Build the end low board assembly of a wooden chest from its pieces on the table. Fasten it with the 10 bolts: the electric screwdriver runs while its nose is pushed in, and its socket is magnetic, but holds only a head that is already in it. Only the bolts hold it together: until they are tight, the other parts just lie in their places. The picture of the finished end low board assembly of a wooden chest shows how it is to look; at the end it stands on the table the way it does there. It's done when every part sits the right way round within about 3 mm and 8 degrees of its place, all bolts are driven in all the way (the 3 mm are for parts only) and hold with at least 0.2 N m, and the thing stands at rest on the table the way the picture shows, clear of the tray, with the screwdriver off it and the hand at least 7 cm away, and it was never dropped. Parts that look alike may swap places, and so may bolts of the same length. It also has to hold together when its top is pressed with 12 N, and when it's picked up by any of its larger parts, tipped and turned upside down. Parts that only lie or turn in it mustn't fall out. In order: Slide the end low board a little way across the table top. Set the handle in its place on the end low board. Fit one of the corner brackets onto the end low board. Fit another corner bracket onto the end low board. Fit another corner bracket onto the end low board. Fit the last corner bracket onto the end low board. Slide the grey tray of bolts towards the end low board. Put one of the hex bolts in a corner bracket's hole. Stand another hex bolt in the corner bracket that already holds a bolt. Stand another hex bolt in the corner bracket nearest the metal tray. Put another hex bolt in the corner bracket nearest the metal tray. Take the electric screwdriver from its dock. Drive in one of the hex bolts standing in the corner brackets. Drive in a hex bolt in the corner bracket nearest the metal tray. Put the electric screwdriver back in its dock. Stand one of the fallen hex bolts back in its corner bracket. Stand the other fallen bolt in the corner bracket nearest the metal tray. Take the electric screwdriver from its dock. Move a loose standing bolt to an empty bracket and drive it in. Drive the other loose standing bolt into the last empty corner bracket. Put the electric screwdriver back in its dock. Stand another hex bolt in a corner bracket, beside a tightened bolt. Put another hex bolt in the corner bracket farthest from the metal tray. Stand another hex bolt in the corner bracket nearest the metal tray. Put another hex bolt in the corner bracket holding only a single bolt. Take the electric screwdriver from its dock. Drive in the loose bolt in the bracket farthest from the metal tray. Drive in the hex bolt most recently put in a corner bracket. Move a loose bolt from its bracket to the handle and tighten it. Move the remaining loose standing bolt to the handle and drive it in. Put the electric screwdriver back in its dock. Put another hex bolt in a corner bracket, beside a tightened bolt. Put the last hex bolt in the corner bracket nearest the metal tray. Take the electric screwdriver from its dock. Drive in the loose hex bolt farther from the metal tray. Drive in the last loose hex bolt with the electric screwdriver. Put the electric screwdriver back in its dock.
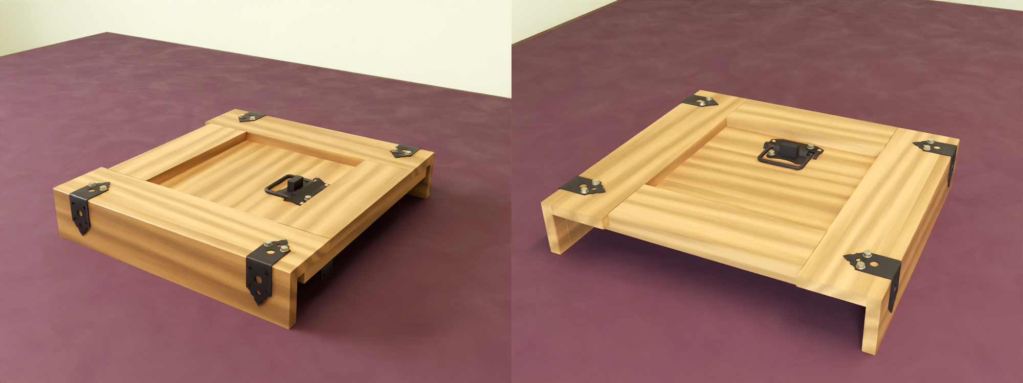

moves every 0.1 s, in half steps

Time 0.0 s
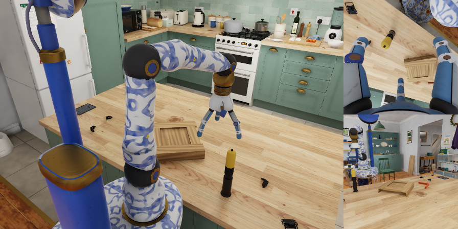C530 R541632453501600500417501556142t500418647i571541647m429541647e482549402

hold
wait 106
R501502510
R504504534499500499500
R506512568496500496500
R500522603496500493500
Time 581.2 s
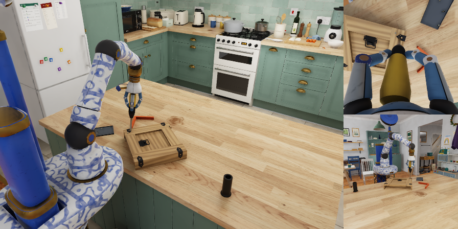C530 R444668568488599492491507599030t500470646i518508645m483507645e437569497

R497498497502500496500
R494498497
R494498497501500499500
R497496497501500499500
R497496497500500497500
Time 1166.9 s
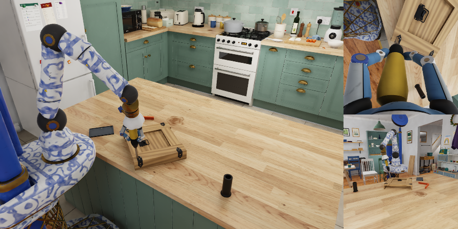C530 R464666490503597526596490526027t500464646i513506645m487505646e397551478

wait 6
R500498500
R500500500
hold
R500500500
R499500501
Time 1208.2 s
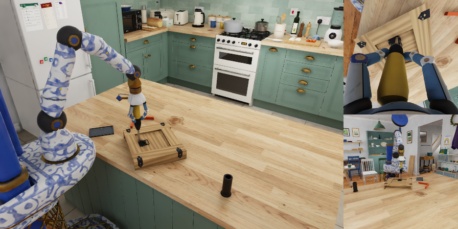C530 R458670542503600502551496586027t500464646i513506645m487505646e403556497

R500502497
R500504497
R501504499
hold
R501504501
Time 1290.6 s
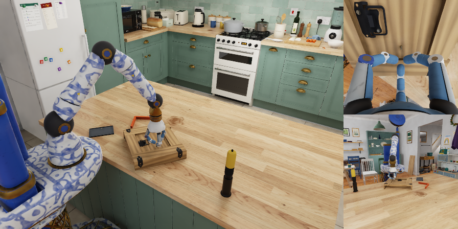C530 R485701521500600500599500484013t500485633i513508633m487507633e431572505

R498502504493498498500
R497506508485496495500
R495512513476496492500
R495516515472496490500t500499500m499500500
R496516517471494489500
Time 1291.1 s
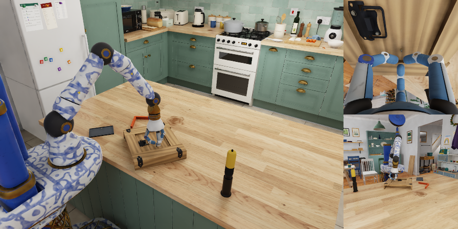C530 R484703523505599485599493488014t500485633i513508633m487507633e426576515

R495514515471494489500
R495510513478496491500
R497510508485498492500
R498510504492498497500
R499510501
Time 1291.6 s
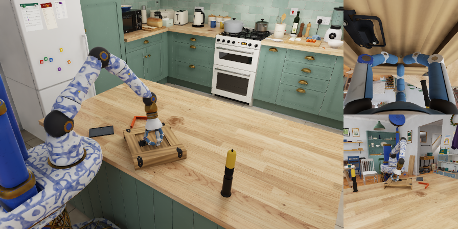C530 R484705524512594468599485493015t500484633i513508633m487507633e420584527

R500508500
R500504500
hold
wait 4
R500502500
hold
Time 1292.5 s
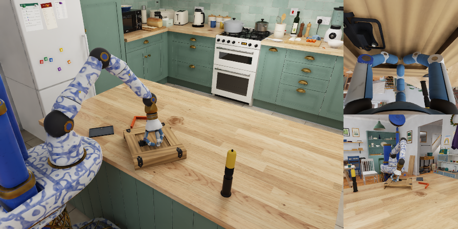C530 R484706525512594468599485493015t500484633i513508633m487507633e420585527

R500504500
R500504500
R501504501
R501504501
R499506501
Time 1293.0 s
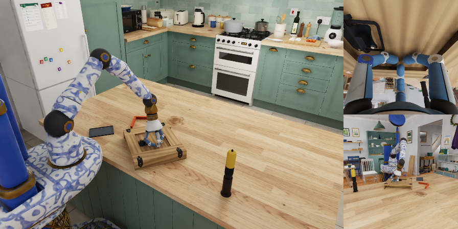C530 R484707525512594468599485493014t500485632i513508632m487507633e421585528

R500498500
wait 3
R500500500
hold
Rt500501500i499500500m501500500
R500502500t500505500i496497500m505498500
R500504500
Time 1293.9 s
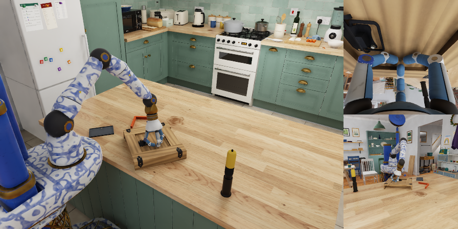C530 R484707525512594468599485493012t500486632i512507632m488507633e420585528

R499504499t500505500i496497500m505497500
Rt500504500i496498500m505497499
Rt500504501i496498501m504497500
R500502500t500499501i500500501m501500500
Rt500501499i498498498m503498498
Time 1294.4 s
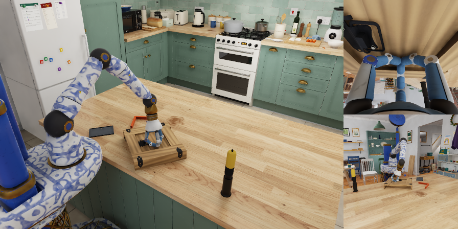C530 R484707525512594468599485493001t500492633i507505633m493504633e420585528

Rt500502497i496497496m504497496
hold
Rm503498498
hold
Rt500503498
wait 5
Rm502499500
hold
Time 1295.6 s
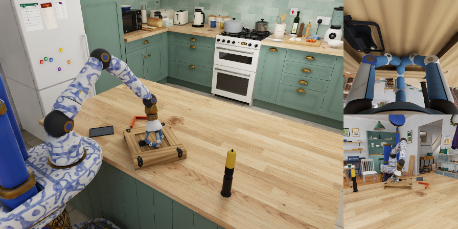C530 R484708525512594468599485493000t500491632i507504632m493504631e421586528

R500498500t500503497i496497496
R500490500
R500484497
R502482496503500500500
R505486493511502503500
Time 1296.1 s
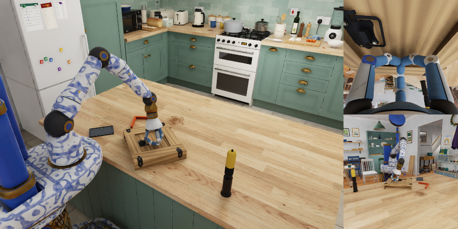C530 R484705525512595470599485493001t500491632i507504632m493504632e420583527

R505490490521504508500
R505496482528506512500
R506498480533506513500
R505498482532506511500
R505496487525506510500
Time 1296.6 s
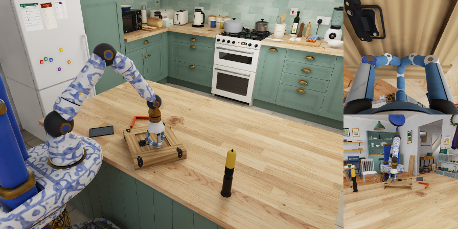C530 R485704522502600494599497485000t500491631i507504631m493504633e430576511

R505500490517504506500m503498498
R503506489
R502506487
R503504489
R503502492
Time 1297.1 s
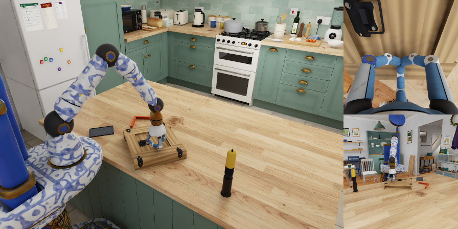C530 R486705519500600499599500484000t500491631i507504631m493504633e435575505

R503500494
R502498496i496498498
hold
R501496501
R498490507
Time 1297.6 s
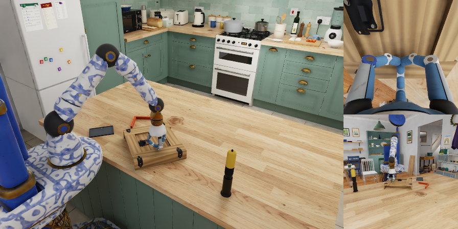C530 R486705519500600499599500484000t500491631i507504632m493504633e435575504

R499482517
R502478531501502501500
R508484556504510502500
R511492580508520500500
R510496597511524500500
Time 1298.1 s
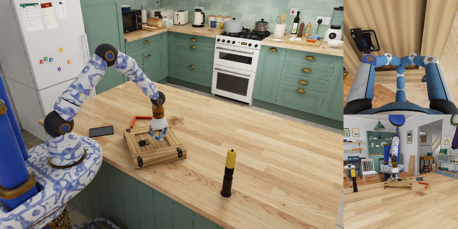C530 R488701533499600503597502474000t500491631i507504632m493504633e433575508

R511498604514526501500
R513500602514528501500
R513500600514528501500
R512500598514526501500
R510500594514524501500t500503498
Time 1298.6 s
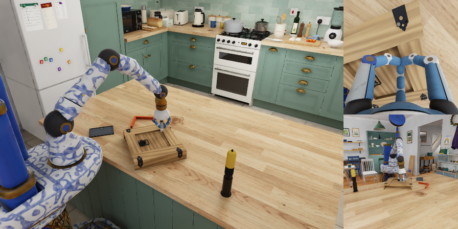C530 R490701559500599515588507452000t500491631i507504632m493504633e433583518

R510500578511522500500
R506498560510516502500
R503498535507510499500
R502500514504504499500
hold
